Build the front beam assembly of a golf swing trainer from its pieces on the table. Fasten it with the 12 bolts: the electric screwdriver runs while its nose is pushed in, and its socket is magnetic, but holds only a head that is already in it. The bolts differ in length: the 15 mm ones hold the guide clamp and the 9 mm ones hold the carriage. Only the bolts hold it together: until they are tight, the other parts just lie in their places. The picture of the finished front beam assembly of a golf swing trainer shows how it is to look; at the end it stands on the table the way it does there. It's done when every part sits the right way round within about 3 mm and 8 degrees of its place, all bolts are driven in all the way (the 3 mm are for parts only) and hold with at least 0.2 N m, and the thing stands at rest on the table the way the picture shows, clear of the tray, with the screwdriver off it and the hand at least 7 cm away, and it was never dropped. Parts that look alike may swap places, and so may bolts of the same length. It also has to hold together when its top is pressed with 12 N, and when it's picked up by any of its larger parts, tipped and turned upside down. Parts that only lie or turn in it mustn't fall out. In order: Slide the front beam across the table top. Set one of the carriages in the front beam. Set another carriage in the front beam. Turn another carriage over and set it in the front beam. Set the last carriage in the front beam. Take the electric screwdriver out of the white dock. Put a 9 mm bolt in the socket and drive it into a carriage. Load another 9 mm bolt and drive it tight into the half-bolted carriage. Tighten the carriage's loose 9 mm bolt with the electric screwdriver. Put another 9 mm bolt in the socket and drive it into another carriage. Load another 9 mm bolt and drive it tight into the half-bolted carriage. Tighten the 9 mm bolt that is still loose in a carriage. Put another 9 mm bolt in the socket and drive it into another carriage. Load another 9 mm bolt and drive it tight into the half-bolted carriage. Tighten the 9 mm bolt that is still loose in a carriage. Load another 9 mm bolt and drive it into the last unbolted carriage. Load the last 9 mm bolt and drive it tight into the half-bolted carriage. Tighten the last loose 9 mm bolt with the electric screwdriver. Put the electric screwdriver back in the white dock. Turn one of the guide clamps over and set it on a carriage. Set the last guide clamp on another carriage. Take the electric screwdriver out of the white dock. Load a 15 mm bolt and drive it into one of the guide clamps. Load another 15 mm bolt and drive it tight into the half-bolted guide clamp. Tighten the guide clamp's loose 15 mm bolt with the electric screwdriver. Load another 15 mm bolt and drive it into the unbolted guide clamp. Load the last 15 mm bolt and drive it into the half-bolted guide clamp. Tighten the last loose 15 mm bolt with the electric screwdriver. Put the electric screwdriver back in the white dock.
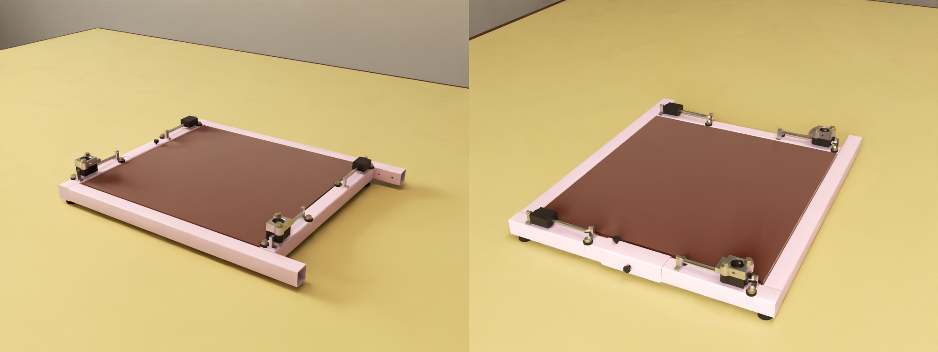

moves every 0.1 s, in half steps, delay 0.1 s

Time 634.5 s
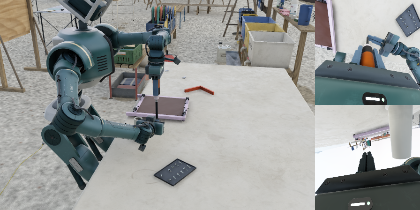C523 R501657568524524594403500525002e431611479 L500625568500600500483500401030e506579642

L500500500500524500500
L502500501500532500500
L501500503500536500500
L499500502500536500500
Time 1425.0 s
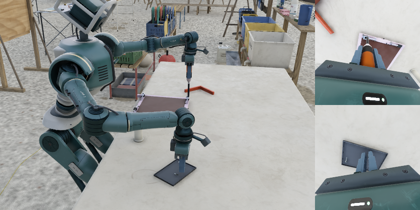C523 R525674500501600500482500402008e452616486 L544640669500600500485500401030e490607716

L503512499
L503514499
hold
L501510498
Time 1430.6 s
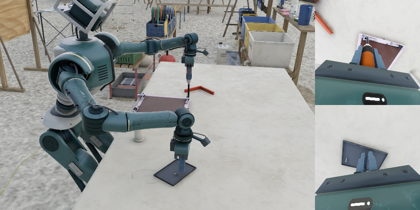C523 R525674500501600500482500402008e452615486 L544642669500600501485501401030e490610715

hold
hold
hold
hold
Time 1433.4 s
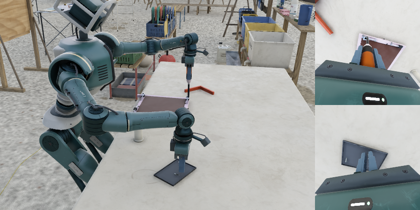C523 R525674500501600500482500402008e452615486 L544642669500600501485501401030e490610715

hold
hold
hold
hold
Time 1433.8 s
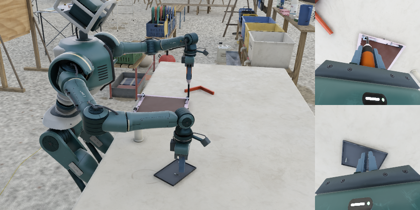C523 R525674500501600500482500402008e452615486 L544642669500600501485501401030e490610715

hold
hold
hold
hold
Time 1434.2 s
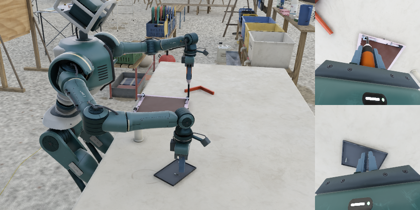C523 R525674500501600500482500402008e452615486 L544642669500600501485501401030e490610715

hold
hold
hold
hold
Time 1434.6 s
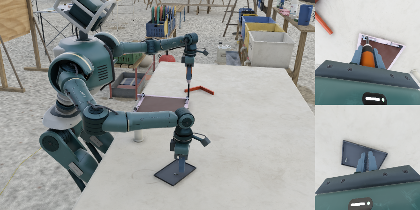C523 R525674500501600500482500402008e452615486 L544642669500600501485501401030e490610715

hold
hold
hold
R500502500500502500500
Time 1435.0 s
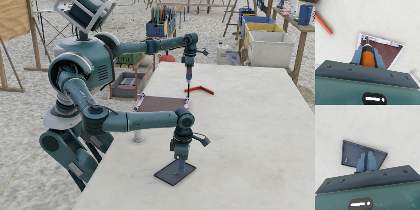C523 R525674500501600500482500402008e452615486 L544642669500600501485501401030e490610715

R497504501 L500512500500498500500e497496505
R493510501500504500500 L500508500500496500500
R491514500500506500500 L502500501500496500500e497486505
R491516500500508500500 L502490501499496502500e497478505
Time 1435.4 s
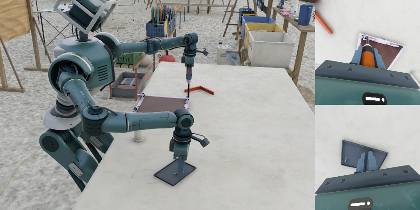C523 R524676500501600500480500402008e450616485 L544642669500600501487501401030e490608716

R491518500499508502500 L500480500500494500500e498472504
R493518501e497504501 L500472500
R497514501 L498470499e501476503
R499514502e498510499 L500482500
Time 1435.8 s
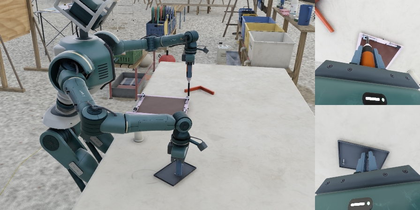C523 R522679500500600499476500403008e450617485 L544638669500600501489501401030e490604716

R502506501 L502486501
hold
R497506501
hold
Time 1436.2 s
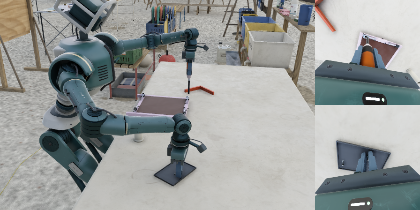C523 R522681500500600500476500403008e450617485 L544636669500600501490501401030e490602716

R498502499
R498502499500500500492
hold
hold
hold
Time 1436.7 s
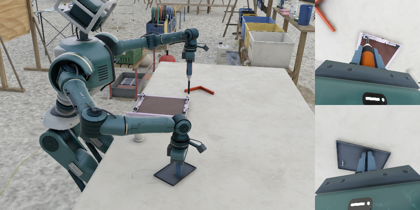C523 R522681500501600500476500403002e449617485 L544636669500600501490501401030e490602716

hold
hold
hold
hold
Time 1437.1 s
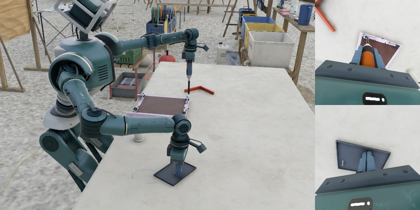C523 R522681500501600500476500403001e449617485 L544636669500600501490501401030e490602716

hold
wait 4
R500500500 L499496497
R500494500 L498490492e501488498
R498486504503504499500e496496498 L494482481
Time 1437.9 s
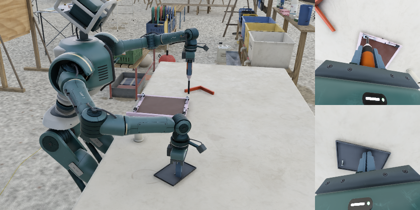C523 R522680500500600499476500403002e449616485 L544635669500600501490501401030e490601716

R495472513510510499500 L485470465e507466490
R490464527519518499500e483498489 L477460449e509452487
R489448546529530497500 L472442439498502499500e510440481
R482448558538540498500 L467442435e510442473
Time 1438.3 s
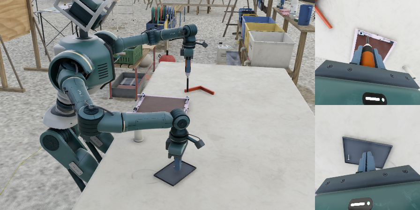C523 R520673506502599512463512408002e446615483 L540627659500600501489501401030e492592713

R484442564544546499500 L468438433e513440468
R481452569548548503500 L467450430e513446464
R481460574550546509500 L468464424500502500500e513452459
R476472578552544512500 L468480421
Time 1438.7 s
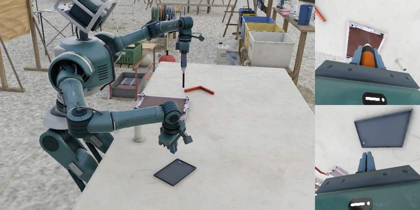C523 R516662521510590542434538435002e438615480 L533617644500600500488501401030e495580705

R472482581553544515500 L465492417
R470488584553542520500 L464500415
R470494584554538522500 L465502413499502502500
R470498581555534525500 L463500412
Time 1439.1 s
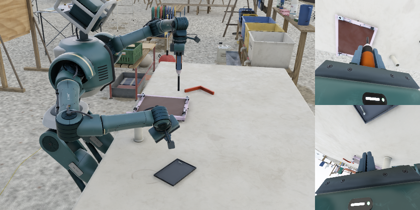C523 R510659538516570570414545475002e430617478 L525616625500600501487501401030e500577693

R472496581555530528500 L463500412
R475492584555528529500e484514500 L463500412e514482432
R475492584555524532500 L463500414498502499500
R474494577553520533500 L462500416
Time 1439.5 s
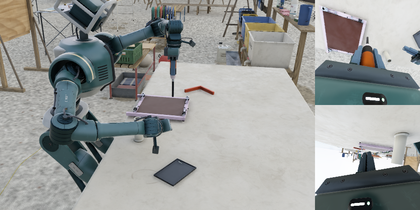C523 R505658556521541589404527510002e426620478 L517616606500600500487500401030e503574679

R477494567549516531500 L459496416
R482496554540512526500 L459494416500502500500
R489502537529506518500 L458496414
R495504522518504510500 L461500413
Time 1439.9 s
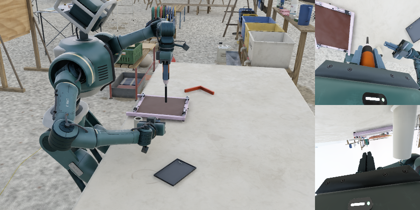C523 R501657568523518596403503523002e425628480 L509616588500600500485500401030e503572662

R499502511509502505500 L464502415
L469506422
L477510442
L486516463
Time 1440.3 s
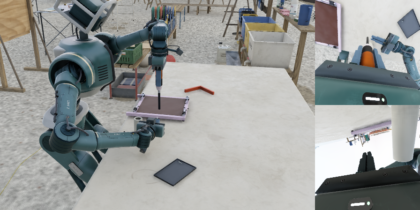C523 R501657569524514596403500524002e425629481 L502617572500600501485501401030e501572646

L494518481
L500518491500502500500
L501512498
L500506500
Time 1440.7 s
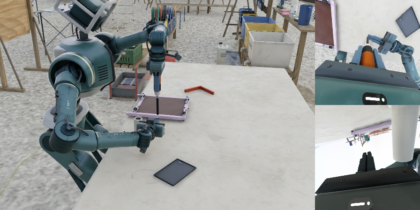C523 R501657569524514596403500524002e425629481 L501621569500600501485501401030e501573643

hold
hold
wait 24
L500504500
L498516499
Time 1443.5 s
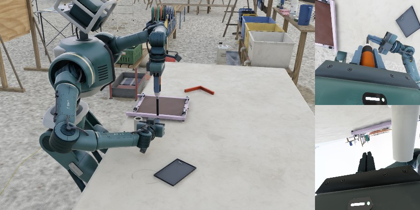C523 R501657569524514596403500524002e425629481 L501622569500600500485500401030e501574644

R500498500 L496520498
L498508499
L500496500500506500500
R500498500 L500498500500518500500
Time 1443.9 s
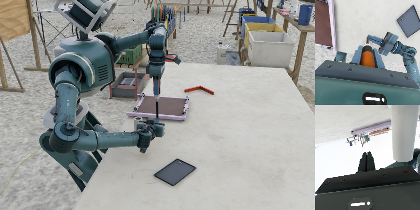C523 R501657569524515596403500524002e425629481 L501624569500600500483500401030e501575643

L502500501500528500500
L501502503500534500500
L498500504500534500500
L496500503500534500500
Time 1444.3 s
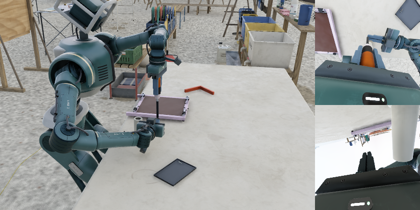C523 R501657569524515596403500524002e425629481 L501624569500600500461500408030e502576644

L497500501500534500500
L498500499500534500500
L501500498500534500500
L502502496500534500500
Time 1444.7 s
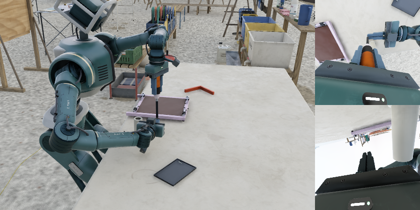C523 R501657569524515596403500524002e425629481 L501624569500600500439500421030e502577644

L503502499500534500500
L504500502500534500500
L504500505500534500500
L503500504500534500500
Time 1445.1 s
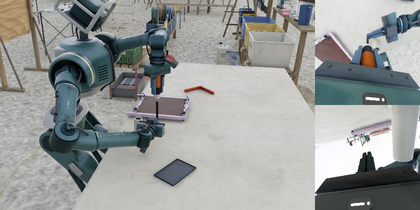C523 R501657569524515596403500524002e425629481 L501624569499600500421499439030e502578644

L502500505501534498500
L498500504501534498500
L498500504501534498500
L497500501501534498500
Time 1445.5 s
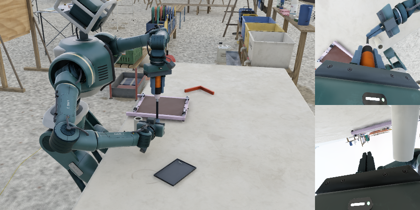C523 R501657569524515596403500524002e425629481 L501625570500600499408500462030e503580645

R499500497 L498500499503528499500
L501500498503514499500
L503500499502494501500
L502502501500466500500
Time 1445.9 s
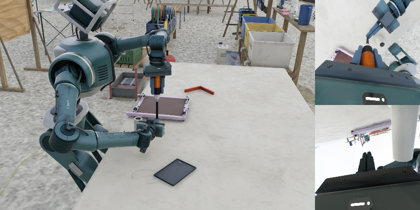C523 R501657569524515596403500524001e425629481 L501625569500600500404500471030e503580644

L500502500501444498500
L500500500503434499500
L500500500503432499500
L500500500501434498500
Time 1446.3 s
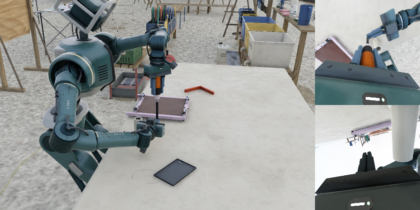C523 R501657569524515596403500524001e425629481 L501625569499600500426499432030e502578644

L498500499501434498500
L498502499501434498500
L501502498501436498500
L501500498500436500500
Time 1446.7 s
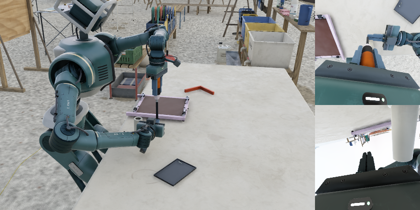C523 R501657569524515596403500524001e425629481 L501625569500600500466500406030e502576644

L501500498500446500500
L500500500501480498500
L500500500501504498500
L500502500500508500500
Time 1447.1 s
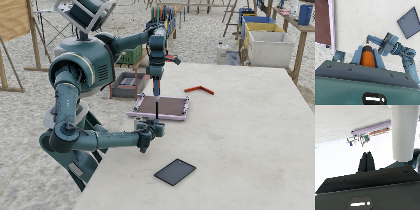C523 R501657569524515596403500524001e425629481 L501625569500600500486500401030e501575643

hold
L500500500
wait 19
L500498500
R500500500500500500514
R500500500500500500505 L500498500
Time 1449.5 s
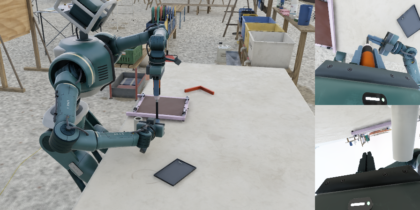C523 R501657569524515596403500524002e425629481 L501625569499600500485500401030e501575644

L500496500
L500490500
L501484498
L501478498
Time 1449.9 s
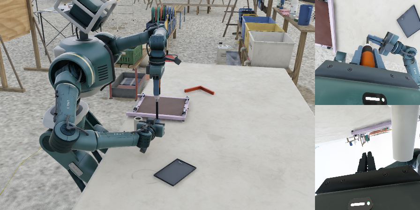C523 R501657569524515596403500524003e425629481 L501624569499600500485500401030e501575643

L500476500
L500478500
L500484500
hold
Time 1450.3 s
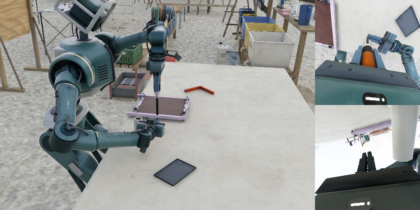C523 R501657569524515596403500524003e425629481 L501620569500600500485500401030e500573643

hold
hold
hold
hold
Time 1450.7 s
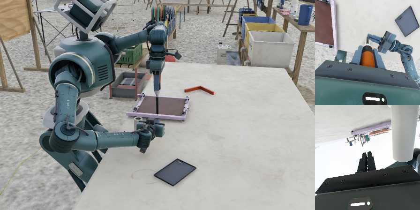C523 R501657569524515596403500524003e425629481 L501619569500600500485500401030e500573643

hold
hold
hold
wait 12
R497498496 L500496500
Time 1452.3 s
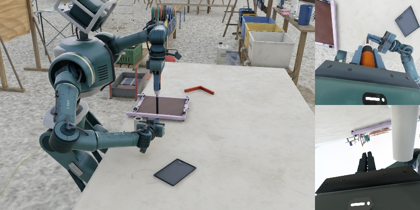C523 R501657569524515596403500524003e425629481 L501619569500600500485500401030e500573643

R496498491 L499492502
R495496484 L499490502
R494496477 L500492500
R494496474 L501494498
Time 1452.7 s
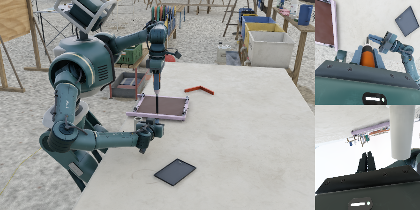C523 R500657567524515596403500524003e423627480 L501618569500600500485500401030e500572643

R493498476 L500494500
R495500484
R497500489
hold
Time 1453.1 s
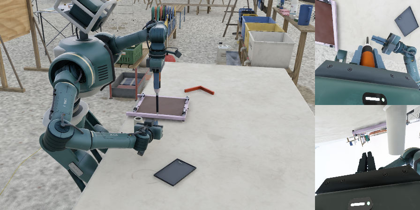C523 R499656562524515596403500524003e421625479 L501617569500600500485500401030e500572643

R501500498
hold
hold
L500498500
hold
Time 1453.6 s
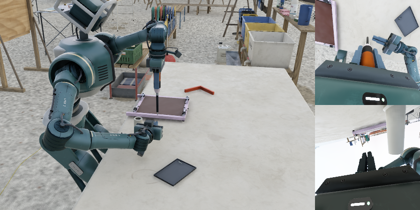C523 R499656562524515596403500524003e421625479 L501617569500600500485500401030e500572643

B500499500
B500494500
B500487500
B500481500
B501475500
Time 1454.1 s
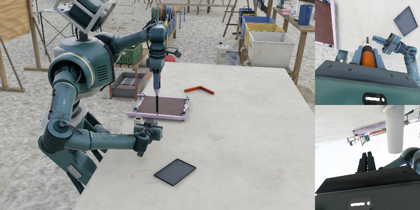C523 R498656558524515596403500524003e420625474 L501617565500600500485500401030e499572638

B501471500
B501468500
B500466501
B500464501
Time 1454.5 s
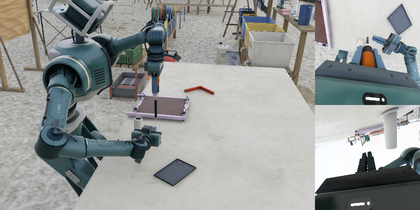C523 R497656546524515596403500524003e419625461 L499617553500600500485500401030e497572625

B500465500
B501468500
B501472500
B501476500
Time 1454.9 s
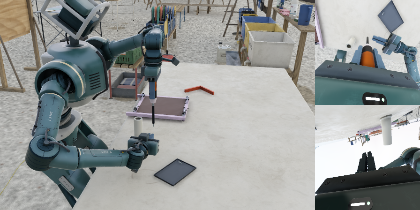C523 R495656530524515596403500524003e417625447 L497617537500600500485500401030e495572611

B500481500
B500487500
B500494500
hold
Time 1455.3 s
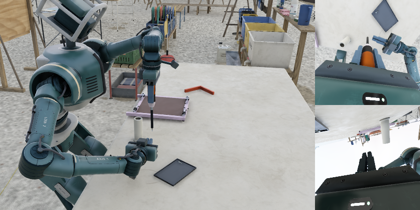C523 R494656524524515596403500524003e416625441 L496617531500600500485500401030e495572605

hold
hold
hold
hold
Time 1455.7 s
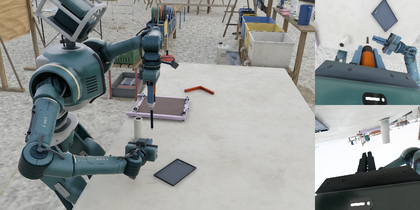C523 R494656524524515596403500524003e416625441 L496617531500600500485500401030e495572606

hold
hold
hold
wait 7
R504500500496500503500 L503500506
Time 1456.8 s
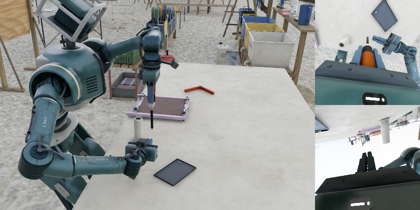C523 R494656524524515596403500524003e416625441 L496617531500600500485500401030e495572605

R509500500490500506522 L509500514
R520502502477502513500 L518502530
R531504501466504520500 L525504550
R545508501454506525500 L535508566
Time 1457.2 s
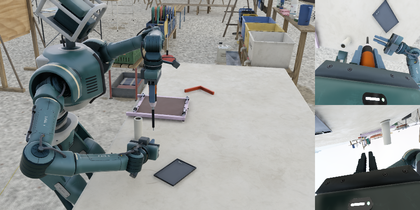C523 R497657524523527593403496525018e420622441 L499618536500600500485500401030e497573612

R552512501445508530500 L543510576
R556514496442512532500 L545512581
R555516491440514531500 L544512583
R550522488439516528500 L539510583
